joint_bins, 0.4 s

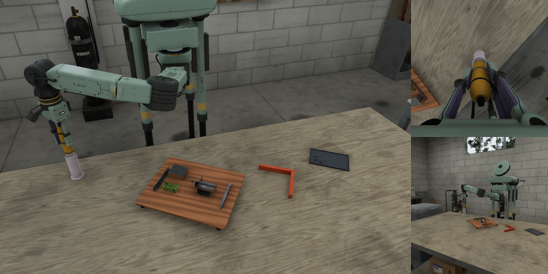R joints 12 103 79 100 75 99 -61, 443 -442 171, 0 1 -100, -81 -58 0, 29. Torso joints 608. Base. Camera 1392 -207 779, -78 22 -58, 28 96 -1

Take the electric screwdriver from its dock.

128 128 128 128 128 128 128 1 128 128 128 128
